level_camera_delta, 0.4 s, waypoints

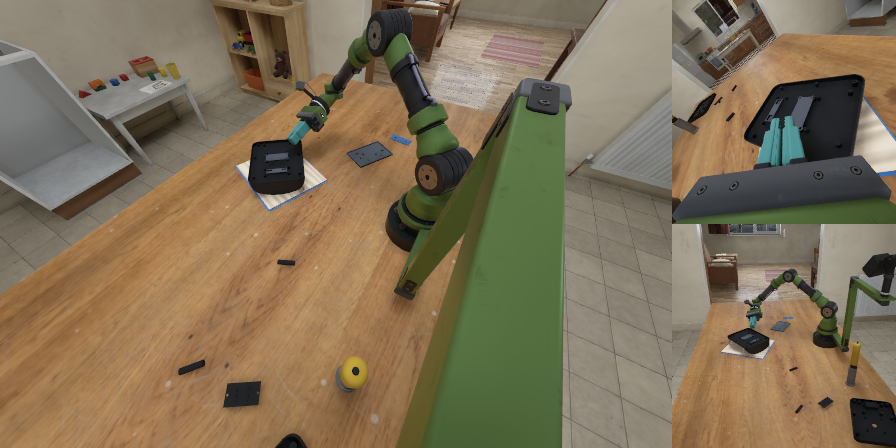R -139 428 652, -60 36 -71, -62 34 70, 6. Camera 537, 0 81 59, 100 0 0

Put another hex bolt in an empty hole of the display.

R483503494513485526494
